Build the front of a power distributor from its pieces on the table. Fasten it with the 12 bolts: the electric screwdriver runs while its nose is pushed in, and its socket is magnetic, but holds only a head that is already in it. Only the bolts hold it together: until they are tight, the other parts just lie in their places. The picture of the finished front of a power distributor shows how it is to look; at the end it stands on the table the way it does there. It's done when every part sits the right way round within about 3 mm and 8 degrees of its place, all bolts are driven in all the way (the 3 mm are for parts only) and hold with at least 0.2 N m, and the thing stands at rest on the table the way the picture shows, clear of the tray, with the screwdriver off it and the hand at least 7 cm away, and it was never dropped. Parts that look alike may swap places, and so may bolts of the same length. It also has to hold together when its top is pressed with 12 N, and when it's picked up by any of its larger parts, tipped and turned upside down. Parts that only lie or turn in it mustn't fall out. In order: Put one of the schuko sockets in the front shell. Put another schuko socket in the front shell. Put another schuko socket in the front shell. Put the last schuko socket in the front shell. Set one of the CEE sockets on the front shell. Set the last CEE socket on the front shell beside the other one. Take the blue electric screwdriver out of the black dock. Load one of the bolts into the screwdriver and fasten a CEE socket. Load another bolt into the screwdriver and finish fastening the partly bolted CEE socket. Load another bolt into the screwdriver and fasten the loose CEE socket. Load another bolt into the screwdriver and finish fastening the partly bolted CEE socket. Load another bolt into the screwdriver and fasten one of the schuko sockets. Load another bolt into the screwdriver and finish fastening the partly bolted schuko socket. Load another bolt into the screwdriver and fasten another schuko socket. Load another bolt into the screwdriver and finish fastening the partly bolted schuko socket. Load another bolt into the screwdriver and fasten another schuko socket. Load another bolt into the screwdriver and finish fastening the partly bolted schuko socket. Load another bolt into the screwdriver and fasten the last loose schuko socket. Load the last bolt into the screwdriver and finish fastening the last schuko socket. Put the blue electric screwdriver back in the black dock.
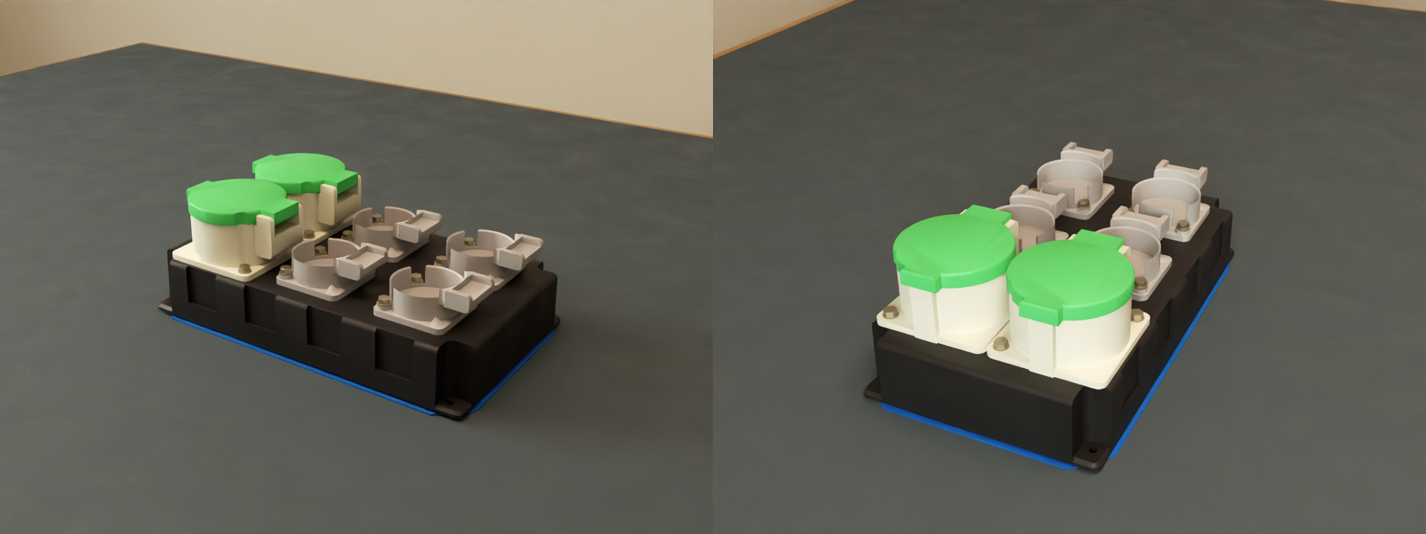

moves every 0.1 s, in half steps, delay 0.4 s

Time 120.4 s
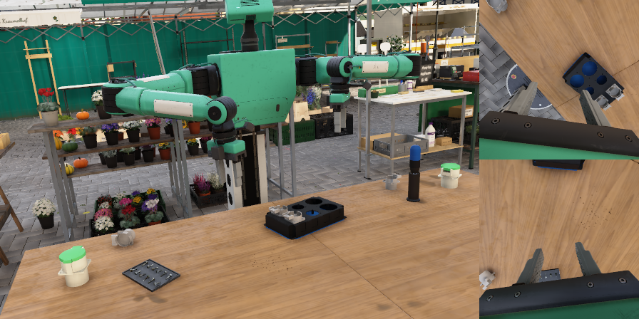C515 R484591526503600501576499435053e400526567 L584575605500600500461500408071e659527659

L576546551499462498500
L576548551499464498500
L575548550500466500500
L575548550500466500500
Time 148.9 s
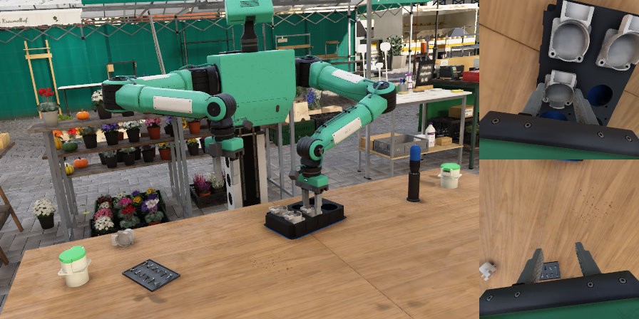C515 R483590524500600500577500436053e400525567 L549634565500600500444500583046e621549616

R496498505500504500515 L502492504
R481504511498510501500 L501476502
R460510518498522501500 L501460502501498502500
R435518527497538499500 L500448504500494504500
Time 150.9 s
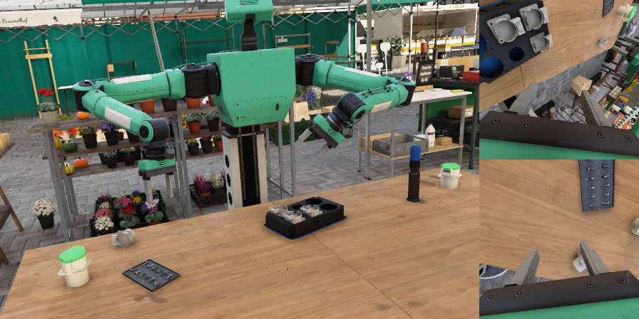C515 R425608545498599488431490429068e360528609 L544584577425566506434428480071e647549642

R411528533494564489500e482494571
R415532533493556492500
R431540529496542493500
R461538517498522496500
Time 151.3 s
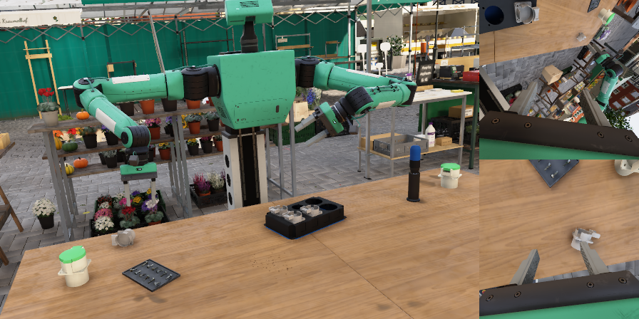C515 R407613552498599484404494473068e353526626 L544573580414551507452425454071e650550648

R488534507
R501520502
hold
hold
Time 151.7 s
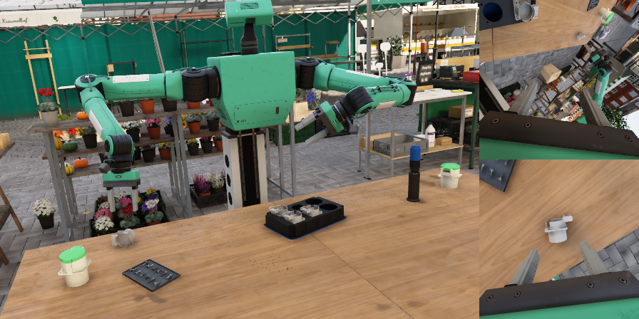C515 R391621557498598481400500509068e350524639 L544572580414550507452425454071e651550648

hold
R501496502
hold
hold
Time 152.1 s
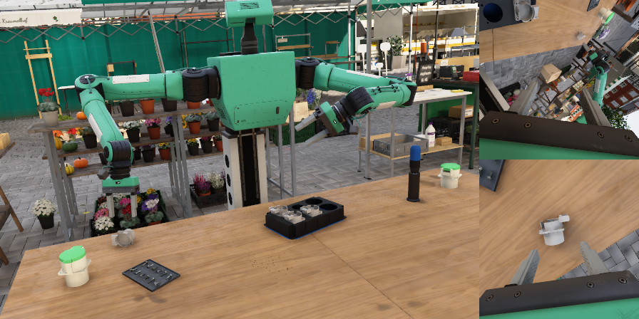C515 R391625558498598482400499510068e350524637 L544572580414550508452425454071e651550648

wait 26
R501500502
R504510500
R509526495500502500500
R513546491497502499500
R514562488497502499500
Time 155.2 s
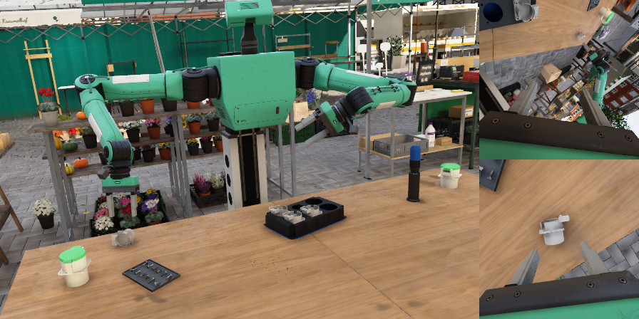C515 R391625558498598481400499510068e350524637 L544572580414550508452425454071e651550648

R511562487
R506556490
R502542495
R502528499 L502498504
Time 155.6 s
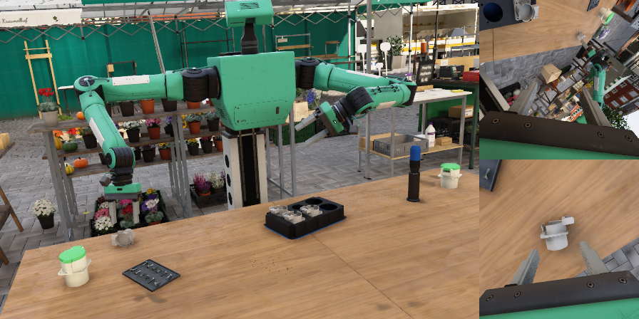C515 R392632556498598481401500511068e351526633 L544572580414550508452425454071e651550648

R500512500
hold
hold
hold
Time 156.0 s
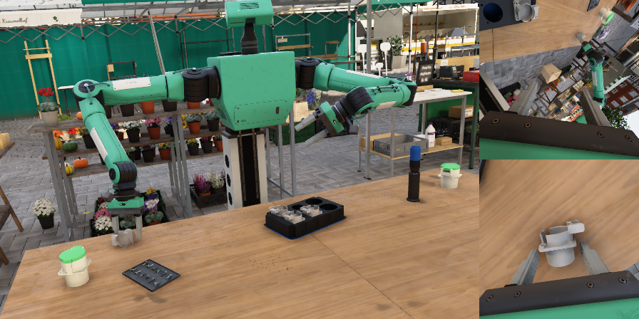C515 R393643554498598481401500511068e354529624 L544572580414550508452425454071e651550648

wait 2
R501496502500500500460
R501496502500500500460
R501498502500500500460
R501498502500500500490
R501498502500500500490
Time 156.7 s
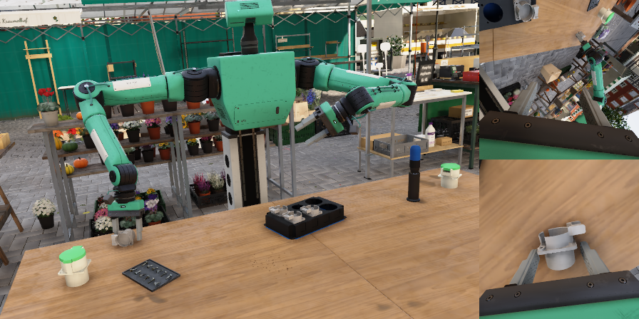C515 R393645553498598480401500511068e354530622 L544572580414550508452425454071e651550648

R501498502500500500490
hold
hold
hold
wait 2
